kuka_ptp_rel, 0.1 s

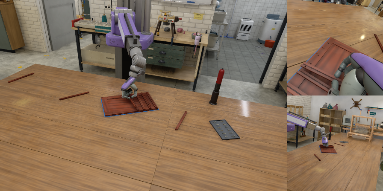R joints -30 74 82 -27 -59 105, 618 266 30, 13 36 -92, 56 -80 -22, 0, tips 17 37 104, 19 59 104, 7 33 76, -8 29 68, -17 31 61. Torso joints 655. Base. Camera 1568 569 663, -83 -20 -52, -26 96 5

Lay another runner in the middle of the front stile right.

GRIP(0.4)
